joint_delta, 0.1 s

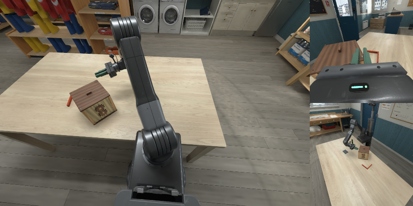R joints -25 60 62 81 90 57, 493 437 231, -49 86 -13, 87 49 2, 11. Torso joints 470. Base. Camera -94 6 743, 59 4 -81, 7 -100 0

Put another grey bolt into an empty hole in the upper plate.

R505494499497506507500 B500500500
